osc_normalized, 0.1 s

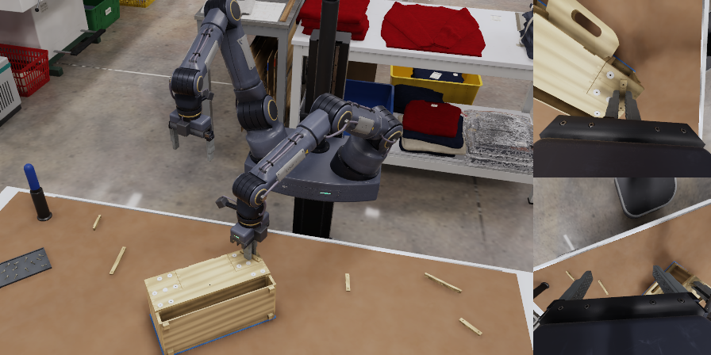R 343 -331 310, -1 0 -100, 26 97 0, 110. L 565 -104 159, 0 -1 -100, -92 39 0, 10. Base. Camera 1515 131 1186, -77 -16 -62, -21 98 2

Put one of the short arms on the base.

[0.000, 0.000, 0.000, 0.000, 0.000, 0.000, -1.00, 0.003, 0.000, 0.000, 0.000, 0.000, 0.000, 1.00, 0.000, 0.000, 0.000]
